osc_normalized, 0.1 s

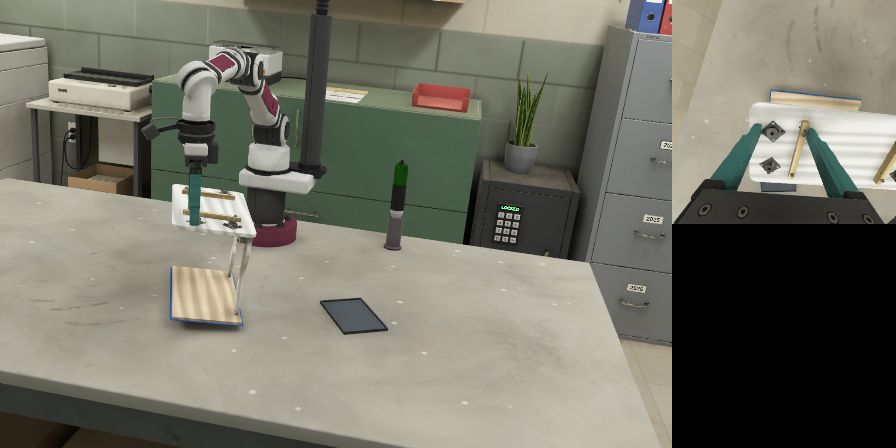R 531 3 226, 1 1 -100, -92 -40 -1, 65. Camera 1778 473 669, -94 -15 -32, -19 98 9

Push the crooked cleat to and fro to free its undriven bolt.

[0.004, -0.002, -0.022, 0.000, 0.000, 0.000, 0.33]
